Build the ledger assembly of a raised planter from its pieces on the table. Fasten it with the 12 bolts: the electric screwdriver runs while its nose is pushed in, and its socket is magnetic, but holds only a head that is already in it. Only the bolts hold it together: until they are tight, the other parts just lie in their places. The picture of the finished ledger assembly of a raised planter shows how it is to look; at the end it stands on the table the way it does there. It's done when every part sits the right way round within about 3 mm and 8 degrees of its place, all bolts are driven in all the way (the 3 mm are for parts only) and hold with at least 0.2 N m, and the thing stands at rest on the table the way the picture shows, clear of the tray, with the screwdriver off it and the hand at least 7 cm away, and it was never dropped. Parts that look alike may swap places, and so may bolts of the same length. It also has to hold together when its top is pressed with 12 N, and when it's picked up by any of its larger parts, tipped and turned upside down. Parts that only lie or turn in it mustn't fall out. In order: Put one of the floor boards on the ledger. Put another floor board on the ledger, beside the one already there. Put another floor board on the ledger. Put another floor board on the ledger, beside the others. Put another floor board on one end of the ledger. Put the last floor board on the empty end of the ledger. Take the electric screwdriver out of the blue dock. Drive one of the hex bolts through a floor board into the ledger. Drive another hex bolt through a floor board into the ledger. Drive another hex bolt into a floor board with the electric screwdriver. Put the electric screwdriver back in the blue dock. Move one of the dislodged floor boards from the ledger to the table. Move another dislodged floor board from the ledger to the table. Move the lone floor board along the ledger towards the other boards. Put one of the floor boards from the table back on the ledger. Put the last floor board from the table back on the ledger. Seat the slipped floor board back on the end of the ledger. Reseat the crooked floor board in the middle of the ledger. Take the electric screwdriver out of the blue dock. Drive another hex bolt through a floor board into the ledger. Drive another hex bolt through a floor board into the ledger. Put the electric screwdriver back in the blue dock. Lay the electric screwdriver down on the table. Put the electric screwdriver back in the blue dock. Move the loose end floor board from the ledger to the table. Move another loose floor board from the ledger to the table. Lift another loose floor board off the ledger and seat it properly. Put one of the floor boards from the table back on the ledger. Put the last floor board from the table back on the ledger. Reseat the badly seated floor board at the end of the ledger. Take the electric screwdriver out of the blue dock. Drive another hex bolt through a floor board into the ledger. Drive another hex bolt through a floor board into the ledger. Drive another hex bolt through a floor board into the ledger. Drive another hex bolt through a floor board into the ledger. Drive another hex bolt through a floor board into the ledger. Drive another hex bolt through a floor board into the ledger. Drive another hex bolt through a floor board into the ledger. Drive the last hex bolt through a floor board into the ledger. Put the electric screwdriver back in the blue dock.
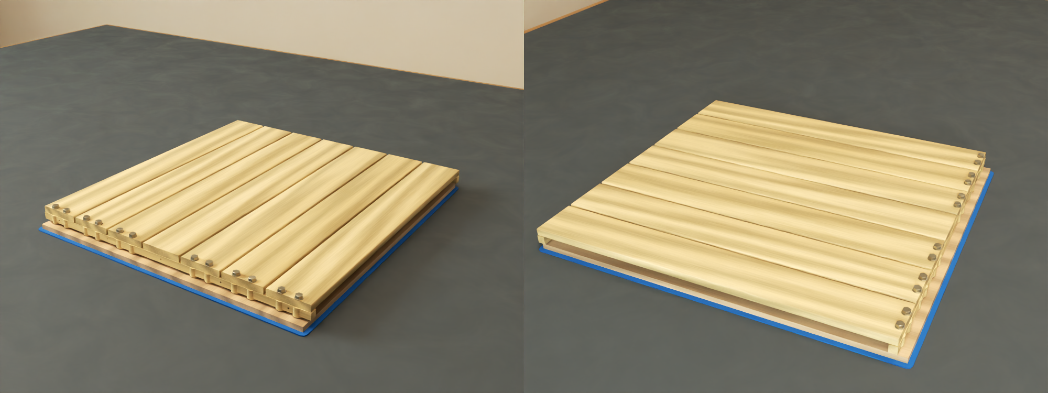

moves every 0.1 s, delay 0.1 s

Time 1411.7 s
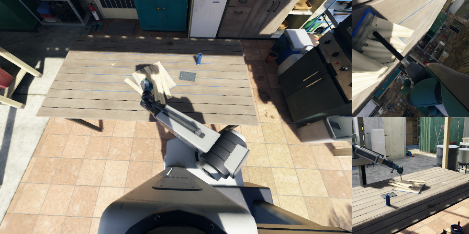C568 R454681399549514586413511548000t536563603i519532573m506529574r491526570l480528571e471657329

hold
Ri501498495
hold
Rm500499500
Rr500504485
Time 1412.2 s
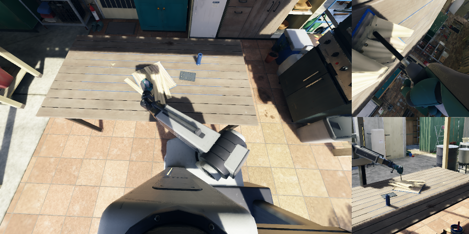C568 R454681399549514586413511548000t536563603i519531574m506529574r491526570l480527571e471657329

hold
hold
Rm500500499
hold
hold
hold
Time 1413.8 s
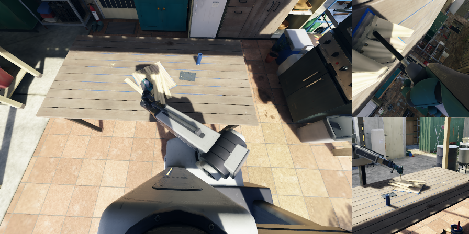C568 R454681399549514586413511548000t536563603i519532573m506529574r492526570l480527571e471657329

hold
hold
Rm500501499
hold
hold
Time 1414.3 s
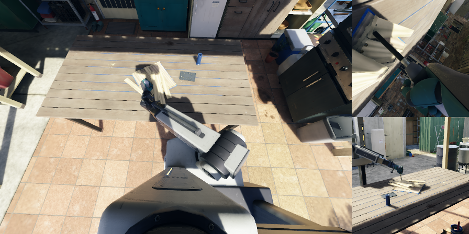C568 R454681399549514586413511548000t536563603i519532573m506529574r492526570l480527571e471657329

Ri500498495
hold
hold
hold
hold
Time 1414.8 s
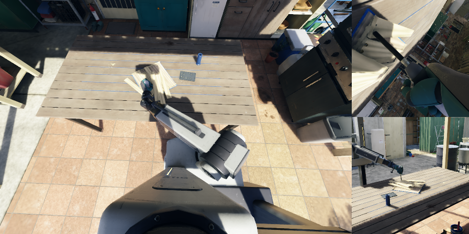C568 R454681399549514586413511548000t536563603i519531573m506529574r492526570l480527571e471657329

Rm500499500r500503484
hold
hold
hold
hold
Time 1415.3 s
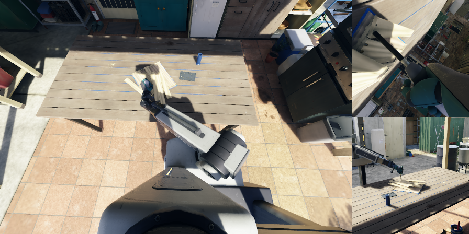C568 R454681399549514586413511548000t536563603i519531573m506529574r492526570l480527571e471657329

Ri501499496
hold
hold
hold
Ri500500499
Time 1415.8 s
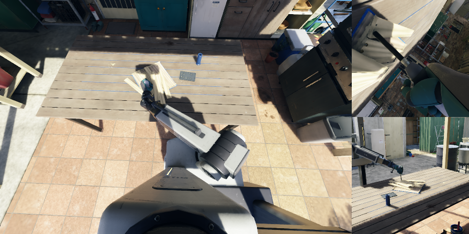C568 R454681399549514586413511548000t536563603i519532574m506529574r492526570l480527571e471657329

hold
hold
Ri500499499m500501499
hold
hold
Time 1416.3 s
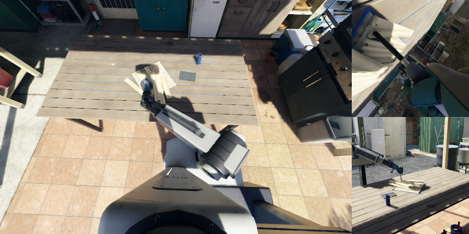C568 R454681399549514586413511548000t535563603i519532574m506529574r492526570l480527571e471657329

hold
hold
hold
hold
hold
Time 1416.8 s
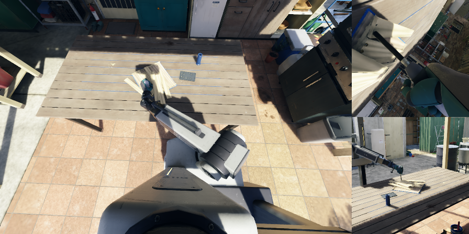C568 R454681399549514586413511548000t535563603i519532574m506529574r492526570l480527571e471657329

Rm500499500
Rr499503483
hold
hold
hold
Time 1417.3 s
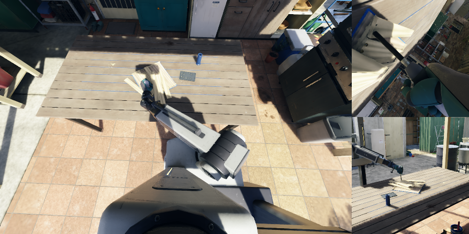C568 R454681399549514586413511548000t535563603i519532574m505528574r491526570l480527571e471657329

hold
Rm500500499
hold
hold
hold
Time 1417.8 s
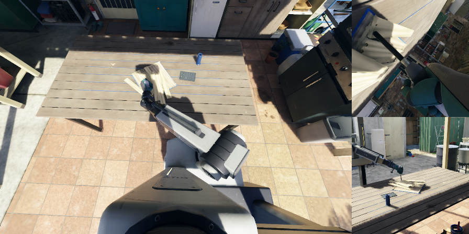C568 R454681399549514586413511548000t535563603i519532574m505529574r491526570l480527571e471657329

Rr500503483
hold
hold
Rm500501500
hold
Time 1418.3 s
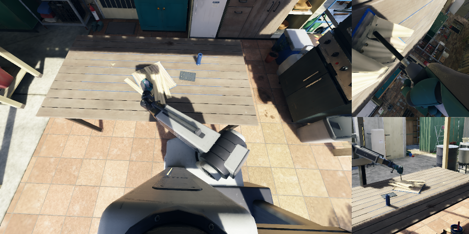C568 R454681399549514586413511548000t535563603i519532574m505529574r492526570l480527571e471657329

hold
Rm500500499
R501499501
R501498501
hold
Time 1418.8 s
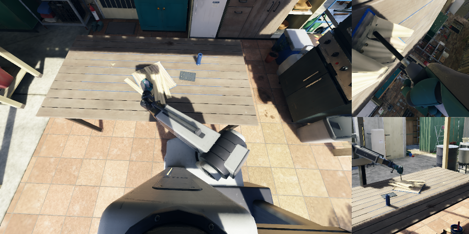C568 R454681399549514586413511548000t535563603i519532574m505529574r492526570l480527571e471657329

R502498501t499502498
Rt499503498
hold
Rt498503498
hold
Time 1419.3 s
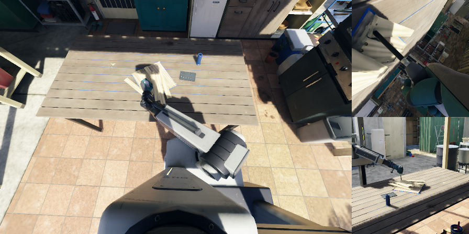C568 R454681399549513586413511548000t535564602i519532574m505529574r492526570l480527571e471657328

Rt498503498
Rt498503498m500499500
hold
Rt498504498
hold
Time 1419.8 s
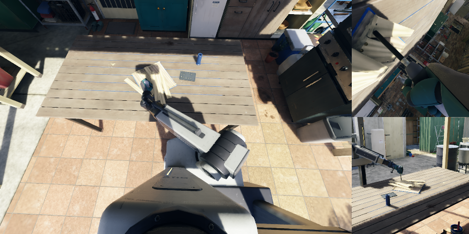C568 R454681399549513586413511548000t534565602i519532574m505528574r492526570l480527571e471657328

R502498501
R501497501m500501500
Rl503500475
Rr499503484
R502497501
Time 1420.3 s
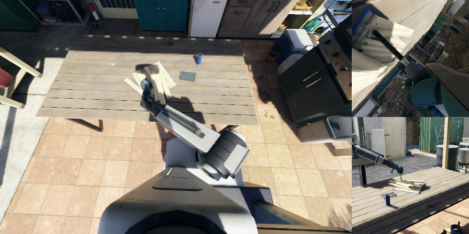C568 R454681399549513586413511548000t534565602i519532574m505529574r492526570l480528571e471657328

hold
hold
hold
hold
hold
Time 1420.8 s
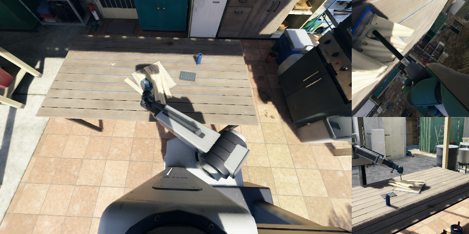C568 R454680399549512586413511548000t534565602i519532574m505529574r492526570l480528571e471656328

Rt499504499r498503484l502500475
hold
hold
hold
Rt498505497
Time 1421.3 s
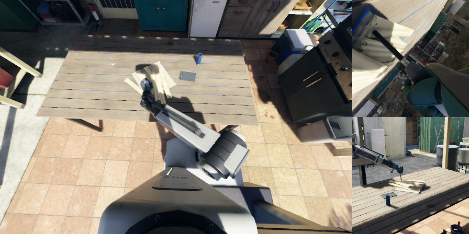C568 R454680399549513586413511548000t535565603i519532574m505529574r491526570l480527571e471656328

Rr499503484
Rt498505496
hold
Rr500503484
hold
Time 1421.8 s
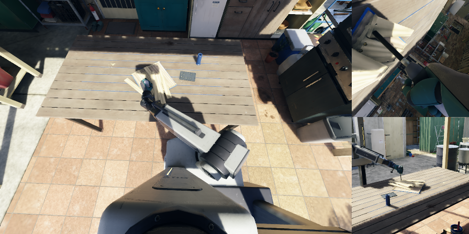C568 R454680399549513586413511548000t534565602i519532574m505529574r491526570l480527571e471656328

Rt499505497
hold
hold
hold
hold
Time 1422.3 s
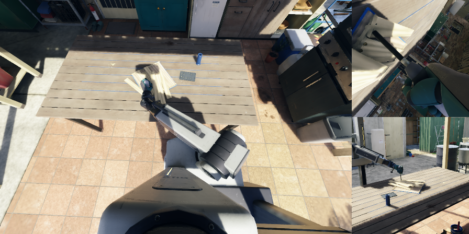C568 R454680399549513586413512548000t535566602i519532574m505529574r492526570l480527571e471656328

Rt498504497
hold
hold
hold
hold
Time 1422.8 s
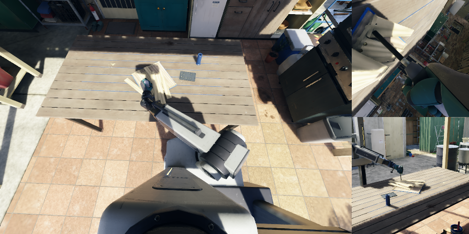C568 R454680399549513586413512548000t534566601i519532574m505529574r492526570l480527571e471656328

hold
hold
hold
Rt499503498
hold
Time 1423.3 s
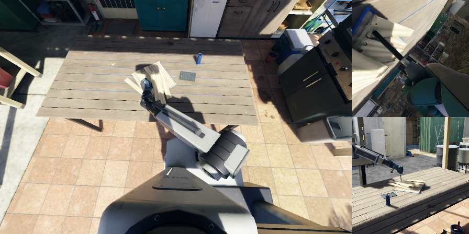C568 R454680399549513586413511548000t534566601i519532574m505529574r492526570l480527571e471656328

Rt498503499
hold
hold
hold
hold
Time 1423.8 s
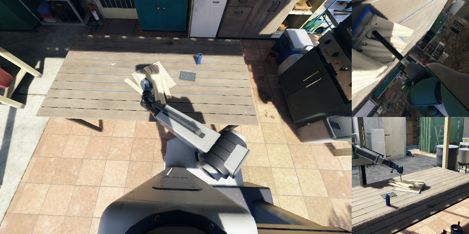C568 R454680399549513586413511548000t534565602i519532574m505529574r492526570l480527571e471656328

Rt499504498r499503484
hold
hold
hold
hold
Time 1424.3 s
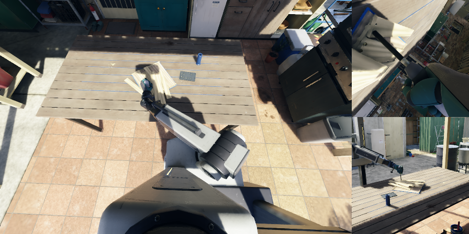C568 R454680399549513586413511548000t535565602i519532574m505529574r492526570l480527571e471656328

hold
Rt498504497
R501500501
R501501500
R501501500
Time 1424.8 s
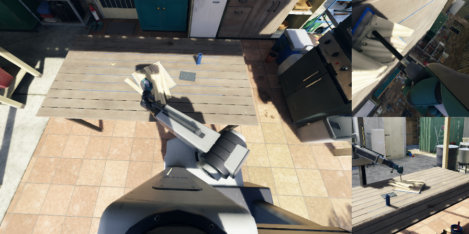C568 R454681399549513586413512548000t534565602i519532574m505529574r492526570l480527571e471657328

R501501501
hold
hold
hold
hold
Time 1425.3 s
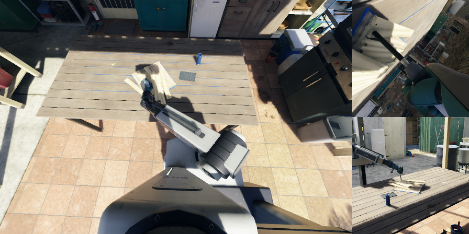C568 R454681399549513586413511547000t534565602i519532574m505529574r491526570l480527571e471657329

hold
Rt499504498
hold
hold
hold
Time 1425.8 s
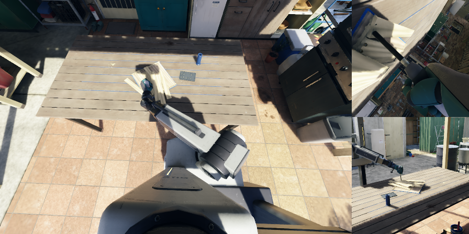C568 R454681399549514586413511547000t535565602i519532574m505529574r491526570l480527571e471657329

Rr500503484
R502501501500500502500
R504502501
R504501502499500503500
R504501502
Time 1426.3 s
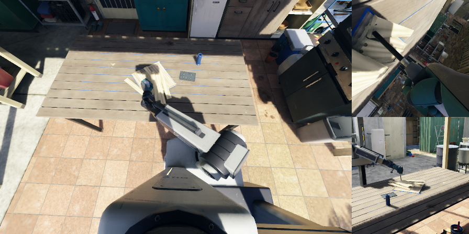C568 R454681399548515586412510547000t535565602i519532574m505529574r492526570l480527571e472657329

hold
hold
hold
Rt499504497
hold
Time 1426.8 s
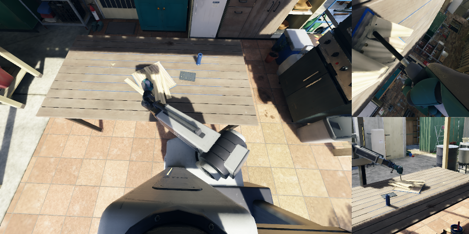C568 R455681399548515586412509547000t535565602i519532574m505529574r492526570l480527571e472657329

R501500501500500501500
hold
hold
R502500502
hold
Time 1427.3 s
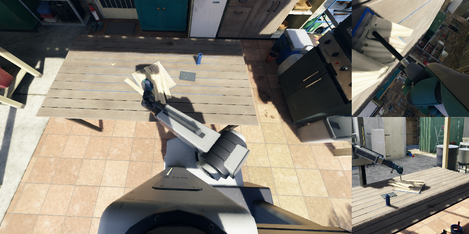C568 R455681399549516586413509548000t535566601i519532574m505529574r492526570l480527571e472657329

hold
R503501502499500502500
R503500502499500503500t499504498
R503500502500500504500
R503499502
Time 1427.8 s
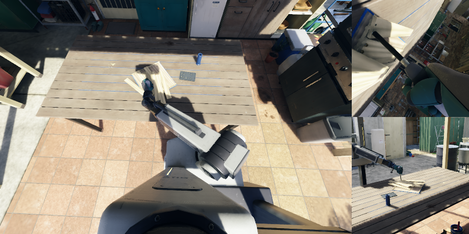C568 R455682400548517586413507548000t535565602i519532574m505529574r492526570l480527571e473657329

Rt499504498
hold
hold
Rl503500475
hold
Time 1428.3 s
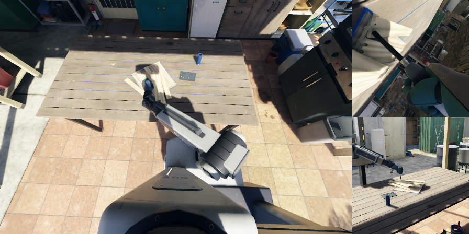C568 R456682400548517586413507548000t535565602i519532574m505529574r492526569l480527571e473657329

hold
hold
Rt499504497
hold
hold
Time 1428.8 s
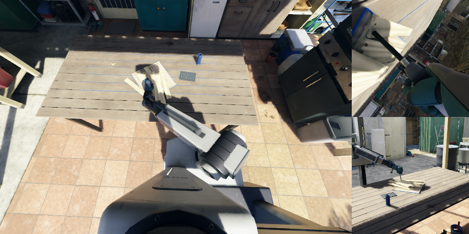C568 R456682400548517586413507548000t535565602i519532574m505529574r492526569l480527571e473657329

R503500502499499503500
R503501502499499504500
R504501501499500505500
R504501501499500504500
hold
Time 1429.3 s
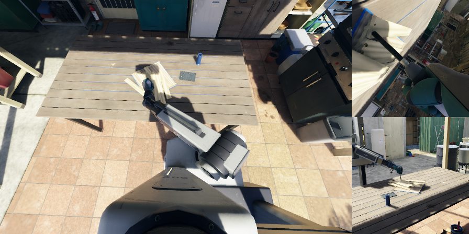C568 R456682400548519586412505548000t535565601i519532574m505529574r492526569l480527570e474657329

R502500502499499503500
Rt499504498m500499500
Rr500503483
hold
hold
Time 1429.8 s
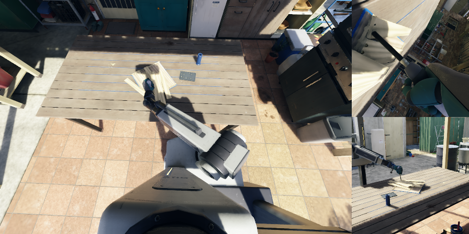C568 R457682400547519586412505547000t535565602i519532574m505528574r492526569l480527570e474656329

hold
hold
hold
hold
Rl502500476
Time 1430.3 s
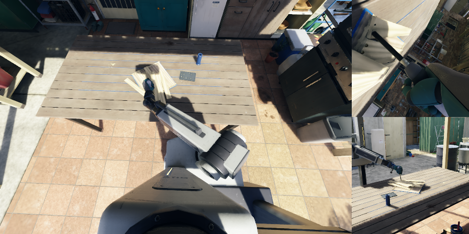C568 R457682400547519586412505547000t535565602i519532574m505528574r492526569l480527570e475656329

R502500501499500504500
R503501501499500505500
R504501501499500505500
R504501501499499505500
Rl503501476
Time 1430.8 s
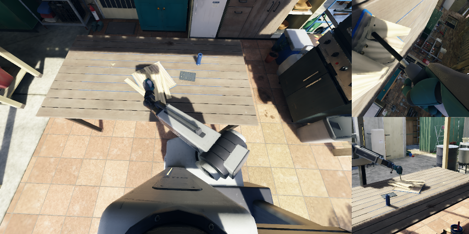C568 R457683400547521586412503548000t535565602i519532574m505528574r492526569l479527570e475657329

hold
hold
hold
hold
Rt499505497
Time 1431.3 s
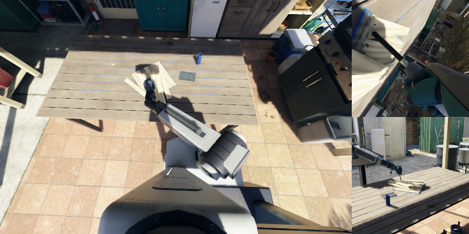C568 R458683400546522586412502547000t535565602i519532574m505528574r492526569l480527570e476657329

hold
hold
hold
hold
R500500500499501502500
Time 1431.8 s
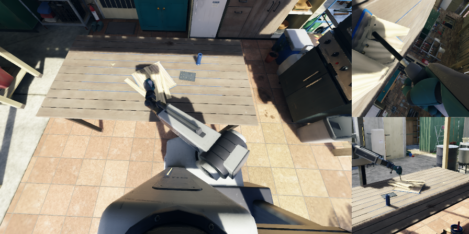C568 R458683400546522586412501547000t535565602i519532574m505528574r492526569l480527570e476657329

R501500500499501503500
R502501501499501504500
R502501502
R501500501499500503500
hold
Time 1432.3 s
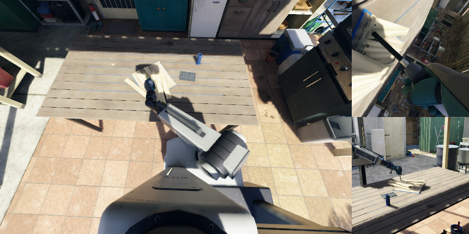C568 R459683400546524586412500547000t535565602i519532574m505528574r492526569l480527570e477657330

hold
hold
hold
Rt499504497
hold
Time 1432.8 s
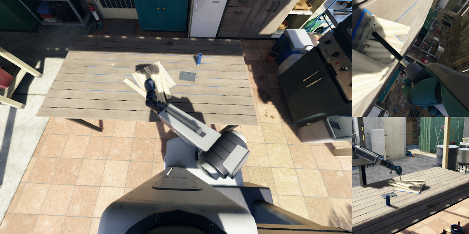C568 R459683400545524586412499547000t535565602i519532574m505528574r492526569l480527570e478657330

hold
hold
hold
R502500501l502500476
R503500501500500501500t499503498
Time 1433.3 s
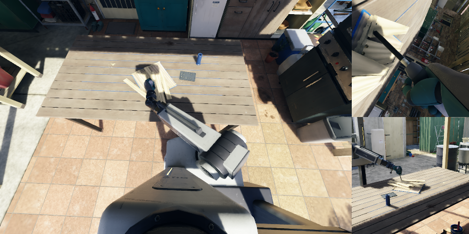C568 R459683400545525586412498547000t535566601i519532574m505528574r492526569l480527570e477657329

R504500501500500502500t499503499
R504501501499500502500
R503500501499500502500
R502500501
Rl503501476
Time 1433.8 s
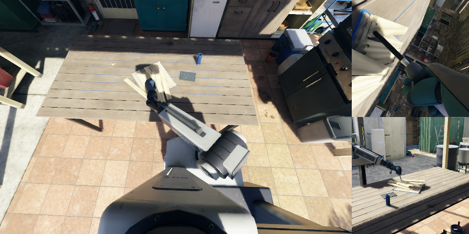C568 R460684400544527585412496547000t536565602i519532574m505528574r492526569l480527570e479657329

hold
hold
hold
hold
Rt498503498
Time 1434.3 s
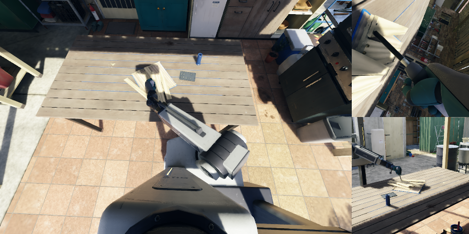C568 R460684400544527586412496547000t536565602i519532574m505528574r492526569l480527570e479657329

hold
hold
Rr499503483
hold
Rl502500476
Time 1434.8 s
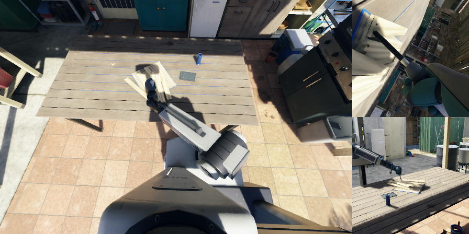C568 R460684400544527586412496547000t535565602i519532574m505528574r492526569l480527570e479657329

hold
Rt499503498
hold
hold
hold
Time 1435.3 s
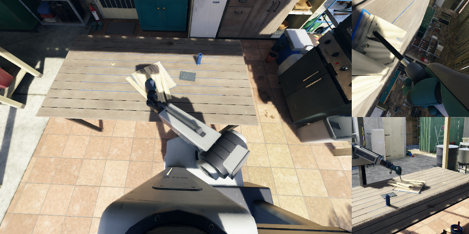C568 R460684400544527585412496547000t535565601i519532574m505528574r491526569l480527570e479657329

hold
hold
Rr500503483
Rl503501476
hold
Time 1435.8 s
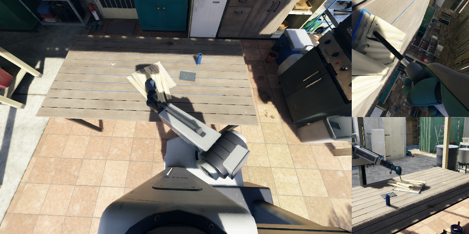C568 R460684400544527586412496547000t535565601i519532574m505528574r492526569l480527570e479657329

Rt499503499
hold
hold
hold
hold
